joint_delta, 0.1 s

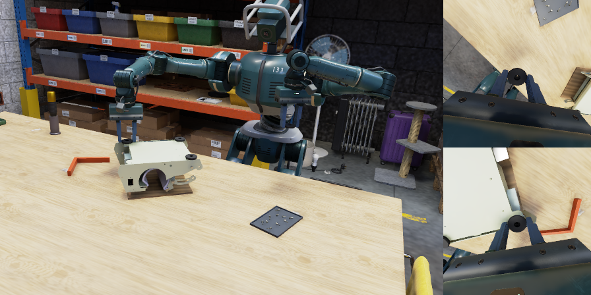R joints 101 38 -108 58 -77 85 -22, 593 -329 141, 0 0 -100, 65 -76 0, 38. L joints 104 49 -84 110 -75 102 101, 409 199 243, 0 0 -100, 61 -79 -1, 38. Torso joints 311. Base. Camera 1584 458 579, -86 -37 -35, -41 91 6

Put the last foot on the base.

R497500500500499497500462 L500500500500500500500463 B500500500
